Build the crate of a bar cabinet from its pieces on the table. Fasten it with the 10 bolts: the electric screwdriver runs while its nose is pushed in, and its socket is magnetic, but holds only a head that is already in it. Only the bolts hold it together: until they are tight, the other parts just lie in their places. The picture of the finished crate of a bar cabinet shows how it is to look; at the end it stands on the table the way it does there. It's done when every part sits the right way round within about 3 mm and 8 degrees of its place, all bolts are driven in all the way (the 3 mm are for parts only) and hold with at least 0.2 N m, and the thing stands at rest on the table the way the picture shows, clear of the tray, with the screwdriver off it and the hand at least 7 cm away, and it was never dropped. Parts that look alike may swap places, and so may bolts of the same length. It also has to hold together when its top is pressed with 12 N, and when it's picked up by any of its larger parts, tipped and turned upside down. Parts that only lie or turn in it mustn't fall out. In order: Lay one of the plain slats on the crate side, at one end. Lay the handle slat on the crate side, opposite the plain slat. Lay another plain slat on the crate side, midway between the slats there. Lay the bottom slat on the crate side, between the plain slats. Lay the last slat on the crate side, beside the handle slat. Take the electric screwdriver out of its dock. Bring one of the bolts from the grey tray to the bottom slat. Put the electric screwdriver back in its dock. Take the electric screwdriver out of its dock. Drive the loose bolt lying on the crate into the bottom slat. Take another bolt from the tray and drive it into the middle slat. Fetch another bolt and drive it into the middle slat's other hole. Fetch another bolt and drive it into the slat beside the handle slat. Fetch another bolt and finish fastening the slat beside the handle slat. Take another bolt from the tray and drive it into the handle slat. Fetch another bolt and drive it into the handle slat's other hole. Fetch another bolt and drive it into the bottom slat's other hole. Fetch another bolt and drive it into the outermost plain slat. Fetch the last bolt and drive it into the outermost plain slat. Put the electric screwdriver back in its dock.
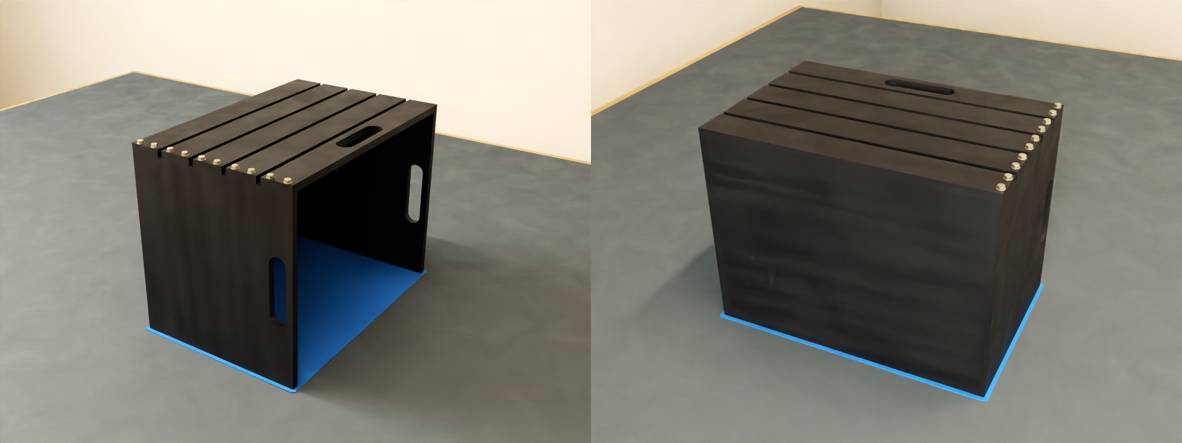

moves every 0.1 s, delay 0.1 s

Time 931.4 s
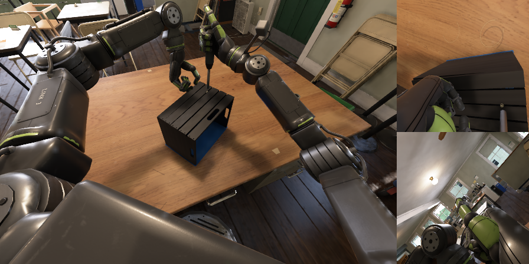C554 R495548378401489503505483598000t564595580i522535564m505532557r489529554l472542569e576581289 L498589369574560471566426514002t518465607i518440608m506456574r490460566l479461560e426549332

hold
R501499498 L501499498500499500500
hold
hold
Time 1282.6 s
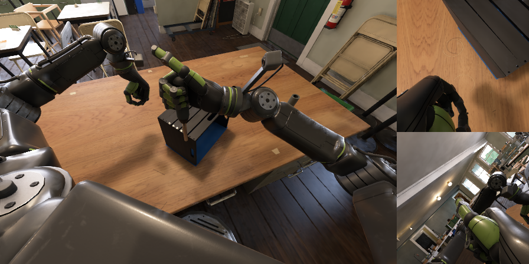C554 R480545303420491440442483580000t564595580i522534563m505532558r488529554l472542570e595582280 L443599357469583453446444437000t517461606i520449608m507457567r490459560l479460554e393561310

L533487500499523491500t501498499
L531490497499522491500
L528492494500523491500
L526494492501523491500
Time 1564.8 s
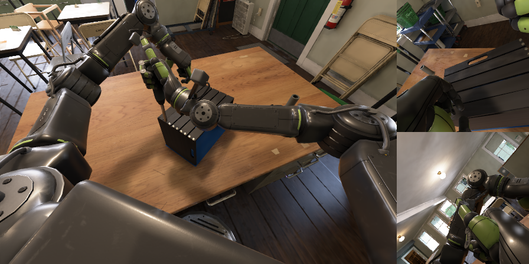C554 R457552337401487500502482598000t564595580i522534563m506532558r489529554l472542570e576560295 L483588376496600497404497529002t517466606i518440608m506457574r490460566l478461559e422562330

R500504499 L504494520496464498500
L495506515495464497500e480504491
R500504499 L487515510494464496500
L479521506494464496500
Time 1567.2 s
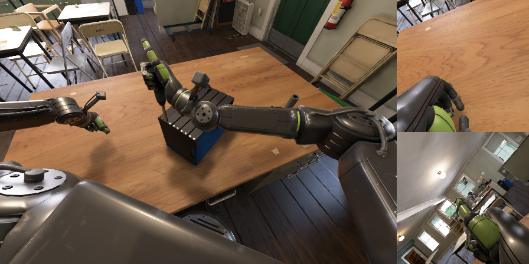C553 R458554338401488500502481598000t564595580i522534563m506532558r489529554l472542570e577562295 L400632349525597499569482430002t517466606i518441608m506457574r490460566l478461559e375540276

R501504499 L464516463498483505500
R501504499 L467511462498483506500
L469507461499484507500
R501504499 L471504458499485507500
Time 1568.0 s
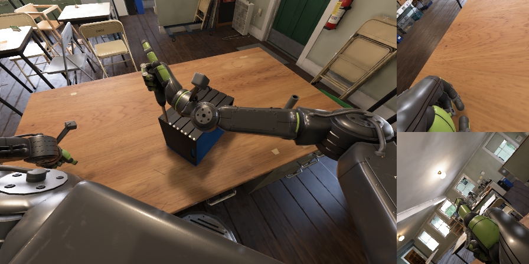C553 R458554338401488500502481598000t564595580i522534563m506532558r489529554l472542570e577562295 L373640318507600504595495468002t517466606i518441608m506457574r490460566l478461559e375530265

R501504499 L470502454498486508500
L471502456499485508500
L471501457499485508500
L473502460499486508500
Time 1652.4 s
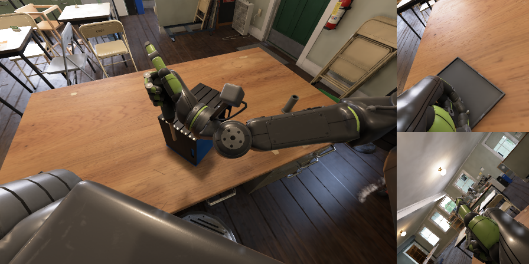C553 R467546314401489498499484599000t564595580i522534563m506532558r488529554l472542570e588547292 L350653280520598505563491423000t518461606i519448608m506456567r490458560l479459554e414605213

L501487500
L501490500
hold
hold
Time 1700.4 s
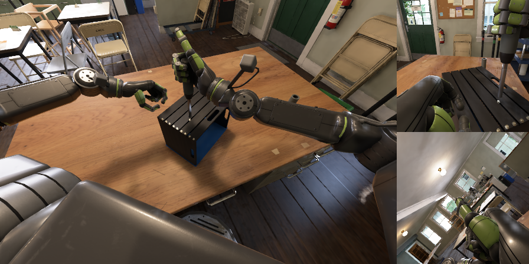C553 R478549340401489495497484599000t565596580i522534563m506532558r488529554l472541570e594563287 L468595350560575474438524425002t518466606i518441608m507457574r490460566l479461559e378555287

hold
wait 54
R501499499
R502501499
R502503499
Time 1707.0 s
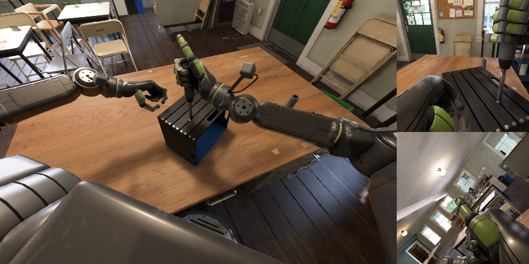C553 R479553340401489495497483599000t565596580i522534563m506532558r488529554l472541570e595567286 L468595350560575474438524425002t518466606i518441608m507457574r490460566l479461559e378555287

hold
hold
hold
hold
R501499498
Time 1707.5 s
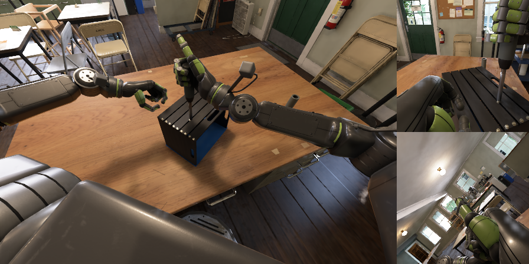C553 R479553340401489495497484599000t565596580i522534563m506532558r488529554l472541570e594567286 L468595351560575474438524425002t518466606i518441608m507457574r490460566l479461559e378555287

hold
hold
hold
hold
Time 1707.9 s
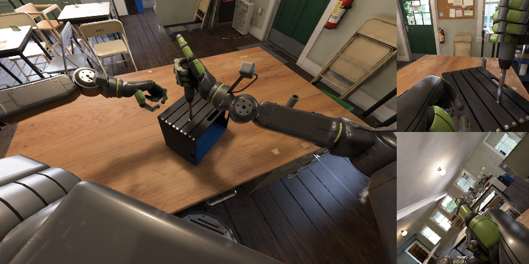C553 R479553340401489495497483599000t565596580i522534563m506532558r488529554l472541570e595567286 L468595351560575474438524425002t518466606i518441608m507457574r490460566l479461559e378555287

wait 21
R500498499
hold
R500497498
R500498498
R500499498
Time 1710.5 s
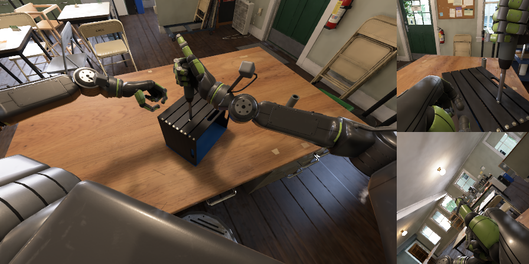C553 R479552340401489495497484599000t565596580i522534563m506532558r488529554l472541570e594566286 L468595351560575474438524425002t518466606i518441608m507457574r490460566l479461559e378555287

R501500498
R501500498
hold
hold
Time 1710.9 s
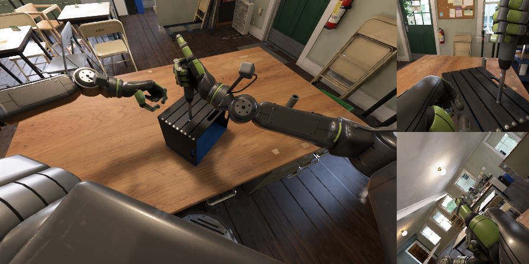C553 R479553340401489495497483599000t565596580i522534563m506532558r488529554l472541570e594567286 L468595351560575474438524425002t518466606i518441608m507457574r490460566l479461559e378555287

hold
hold
hold
hold
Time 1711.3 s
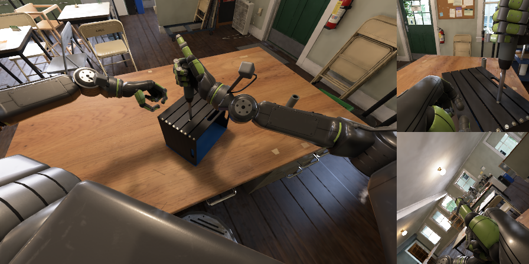C553 R479553340401489495497483599000t565596580i522534563m506532558r488529554l472542570e594566286 L468595351560575474438524425002t518466606i518441608m507457574r490460566l479461559e378555287

hold
hold
hold
hold
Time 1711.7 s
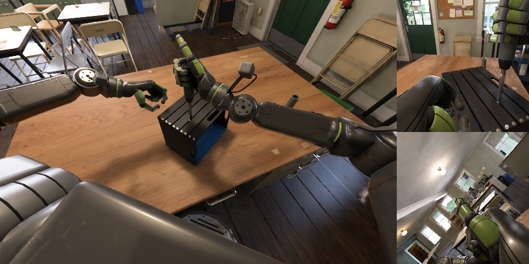C553 R479553340401489495497483599000t565596580i522534563m506532558r488529554l472542570e594566286 L468595351560575474438524425002t518466606i518441608m507457574r490460566l479461559e378555287

hold
hold
hold
hold
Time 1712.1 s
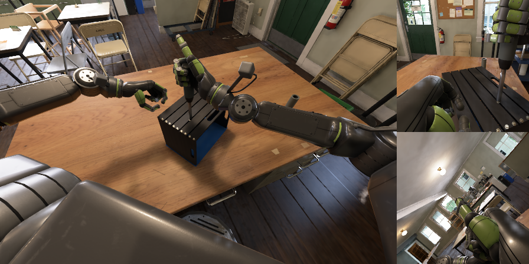C553 R479553340401489495497483599000t565596580i522534563m506532558r488529554l472541570e594566286 L468595351560575474438524425002t518466606i518441608m507457574r490460566l479461559e378555288

hold
hold
hold
hold
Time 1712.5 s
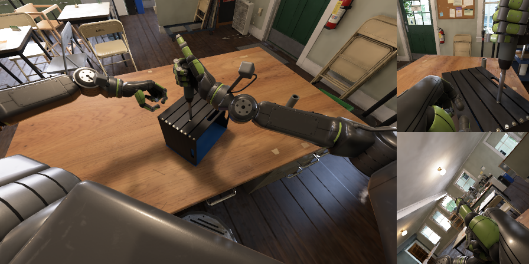C553 R479553340401489495497483599000t565596580i522534563m506532558r488529554l472541570e594566286 L468595351560575474438524425002t518466606i518441608m507457574r490460566l479461559e378555288

hold
hold
hold
hold
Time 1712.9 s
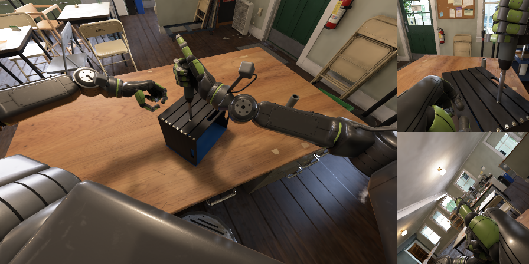C553 R479553340401489495497483599000t565596580i522534563m506532558r488529554l472541570e594566286 L468595351560575474438524425002t518466606i518441608m507457574r490460566l479461559e378555287

hold
hold
hold
hold
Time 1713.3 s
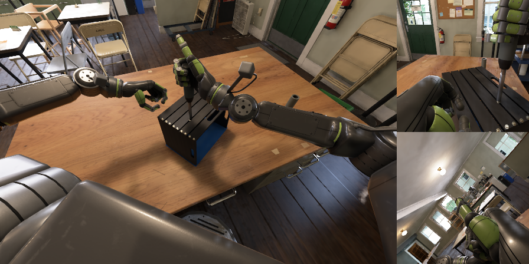C553 R479553340401489495497483599000t565596580i522534563m506532558r488529554l472541570e594566286 L468595351560575474438524425002t518466606i518441608m507457574r490460566l479461559e378555287

hold
hold
hold
hold
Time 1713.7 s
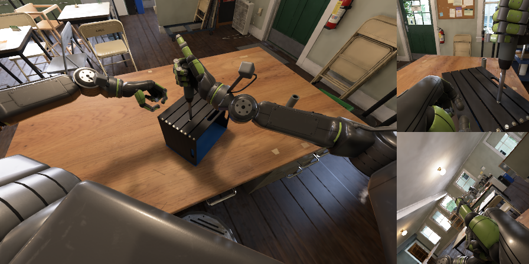C553 R479553340401489495497483599000t565596580i522534563m506532558r488529554l472541570e594566286 L468595351560575474438524425002t518466606i518441608m507457574r490460566l479461559e378555287

hold
hold
hold
R501499498
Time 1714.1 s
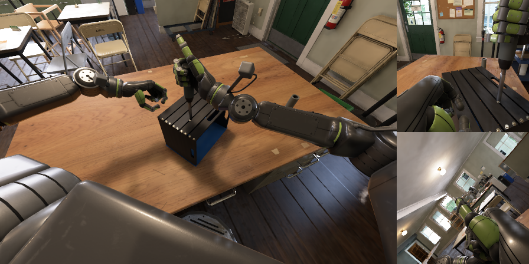C553 R479553340401489495497483599000t565596580i522534563m506532558r488529554l472541570e594566286 L468595351560575474438524425002t518466606i518441608m507457574r490460566l479461559e378555287

R501498498
R500497499
hold
hold
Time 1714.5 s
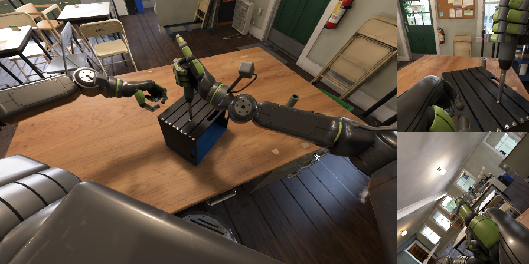C553 R478553340401489495497484599000t565596580i522534563m506532558r488529554l472541570e594566286 L468595351560575474438524425002t518466606i518441608m507457574r490460566l479461559e378555287

R500498498
R500499498
R501500498
R501500499
R501500499
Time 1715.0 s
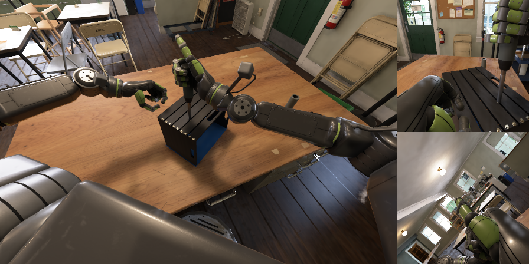C553 R478553340401489495497484599000t565596580i522534563m506532558r488529554l472541570e594567286 L468595350560575474438524425002t518466606i518441608m507457574r490460566l479461559e378555287

hold
hold
hold
hold
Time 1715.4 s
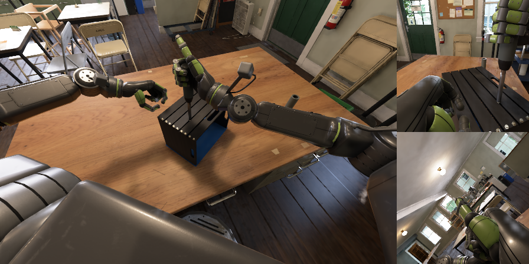C553 R478553340401489495497483599000t565596580i522534563m506532558r488529554l472541570e594567287 L468595351560575474438524425002t518466606i518441608m507457574r490460566l479461559e378555287

hold
hold
hold
hold
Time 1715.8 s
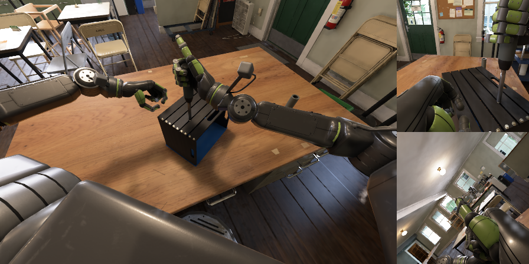C553 R478553340401489495497484599000t565596580i522534563m506532558r488529554l472541570e594566287 L468595351560575474438524425002t518466606i518441608m507457574r490460566l479461559e378555288

hold
hold
hold
hold
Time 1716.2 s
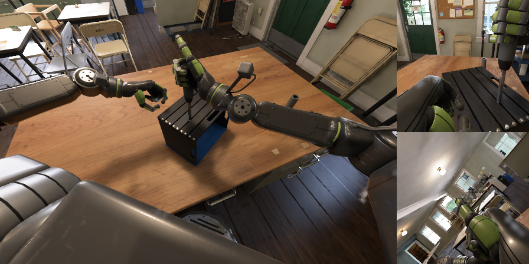C553 R478553340401489495497484599000t565596580i522534563m506532558r488529554l472541570e594566287 L468595351560575474438524425002t518466606i518441608m507457574r490460566l479461559e378555288

hold
hold
hold
hold
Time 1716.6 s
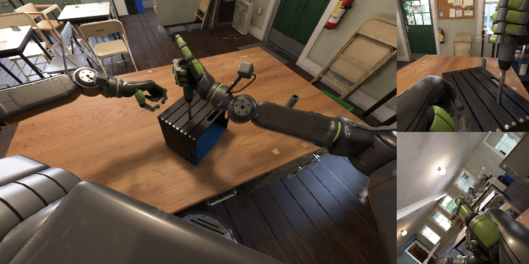C553 R478553340401489495497484599000t565596580i522534563m506532558r488529554l472541570e594566287 L468595351560575474438524425002t518466606i518441608m507457574r490460566l479461559e378555288

hold
hold
hold
hold
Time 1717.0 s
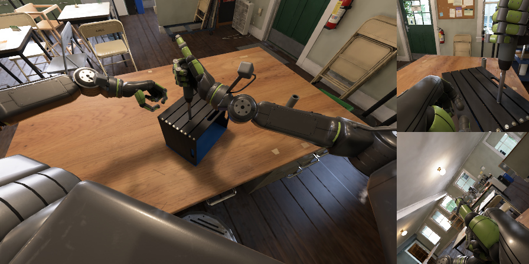C553 R478553340401489495497484599000t565596580i522534563m506532558r488529554l472541570e594566287 L468595351560575474438524425002t518466606i518441608m507457574r490460566l479461559e378555288

hold
hold
hold
hold
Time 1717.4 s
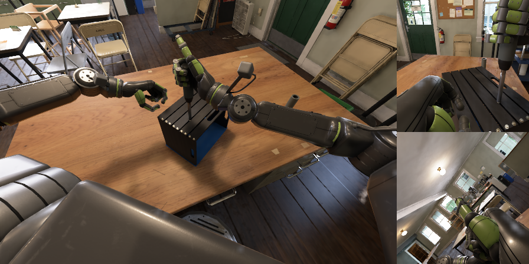C553 R478553340401489495497484599000t565596580i522534563m506532558r488529554l472541570e594566287 L468595351560575474438524425002t518466606i518441608m507457574r490460566l479461559e378555288

hold
hold
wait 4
R501501498
R502502498500500501500
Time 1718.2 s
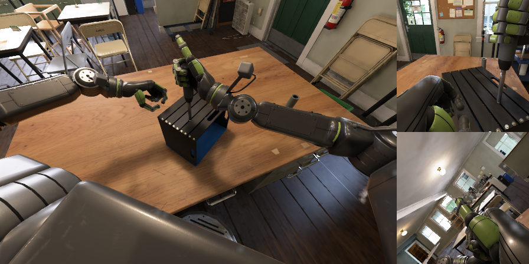C553 R478553340401489495497484599000t565596580i522534563m506532558r488529554l472541570e594566287 L468595351560575474438524425002t518466606i518441608m507457574r490460566l479461559e378555288

R502504499
hold
R501503499500500501500
R500502498
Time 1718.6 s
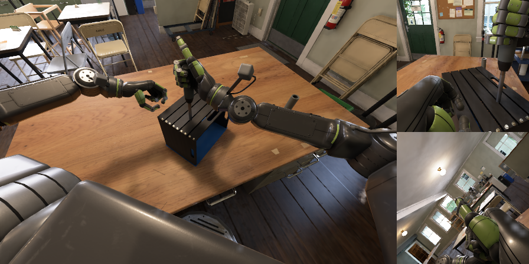C553 R478554340401489495497483599000t565596580i522534563m506532558r489529554l472541570e594568286 L468595351560575474438524425002t518466606i518441608m507457574r490460566l479461559e378555288

hold
hold
hold
hold
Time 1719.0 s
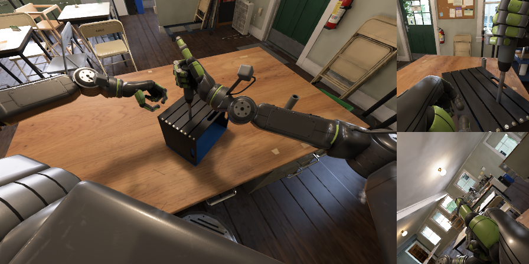C553 R478554340401489495497483598000t565596580i522534563m506532559r489529554l472541570e594568286 L468595351560575474438524425002t518466606i518441608m507457574r490460566l479461559e378555288

hold
R500499499
R500498499
R500498498500500500500
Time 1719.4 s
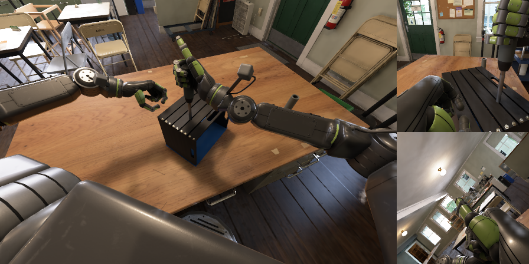C553 R478553340401489495497483598000t565596580i522534563m506532559r489529554l472541570e594568286 L468595351560575474438524425002t518466606i518441608m507457574r490460566l479461559e378555288

R501498498
R501498498500500501500
hold
hold
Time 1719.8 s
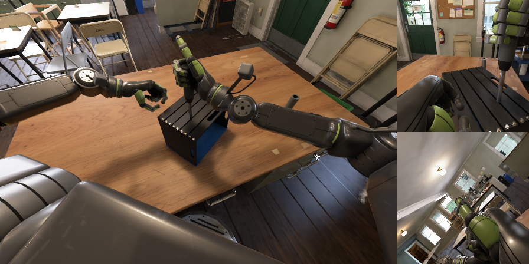C553 R478553340401489495497483599000t565596580i522534563m506532559r488529554l472541570e594567286 L468595351560575474438524425002t518466606i518441608m507457574r490460566l479461559e378555287

hold
hold
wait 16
L500499499
R500495498 L495500500500499501500
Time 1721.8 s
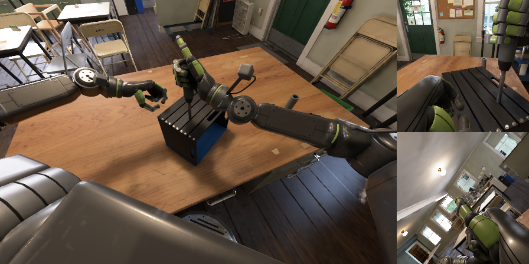C553 R478553340401488495497483599000t565596580i522534563m506532559r488529554l472541570e594568286 L468595351560575474438524425002t518466606i518441608m507457574r490460566l479461559e378555287

R500491498 L489502502500499503500
R498486499 L480504505499500505500
R494483499 L473505508499500507500
R485485501500500499500 L470505510499499507500
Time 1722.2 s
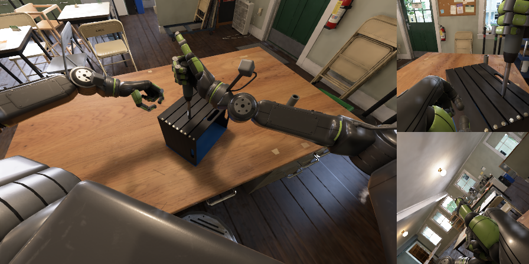C553 R478550340401488495497483599000t565596580i522534563m506532559r488529554l472541570e594565287 L463597352557578474438521425002t518466606i518441608m507457574r490460566l479461559e377557286

R476489502 L472505510499499507500
R467492502501499499500 L478504507499500506500
R463495502 L486501504499500504500
R462498502500500498500 L494500501
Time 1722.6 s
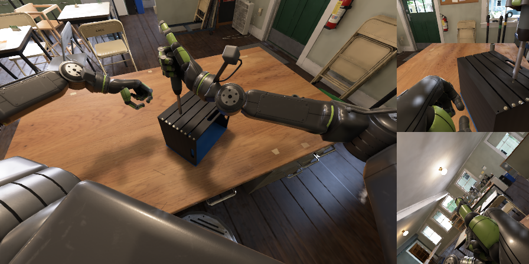C553 R468546341401489494496483598000t565596580i522534563m506532559r488529554l472541570e586558292 L452599356550582473437514424002t518466606i518441608m507457574r490460566l479461559e377558285

R466500502
R474502501
R481505500 L501498498
R489505500
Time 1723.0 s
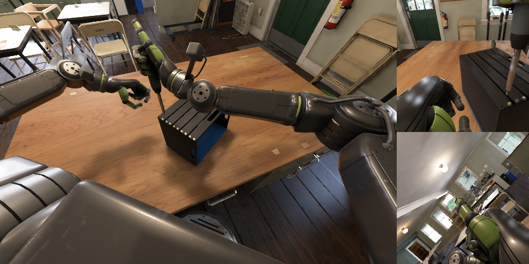C554 R455546342401490494495483598000t565596580i522534563m506532559r488529554l472541570e573556296 L450600357549583473437512424002t518466606i518441608m507457574r490460566l479461559e378558285

R494503499501500499500
R498500499
hold
hold
